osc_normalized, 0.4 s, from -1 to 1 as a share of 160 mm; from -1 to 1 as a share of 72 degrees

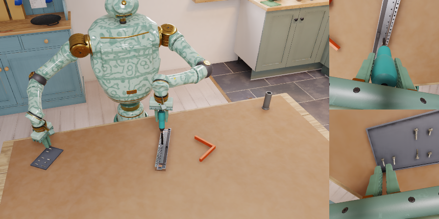R 307 -492 37, -6 4 -100, 82 -57 -7, 9. L 459 98 196, 0 0 -100, -35 -94 0, 37. Base. Camera 1577 -175 1108, -78 20 -60, 26 97 -1

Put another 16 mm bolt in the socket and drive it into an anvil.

[-0.001, -0.002, -0.087, 0.046, 0.062, 0.000, 0.83, 0.005, 0.001, -0.031, 0.000, 0.000, 0.000, 0.51, 0.000, 0.000, 0.000]
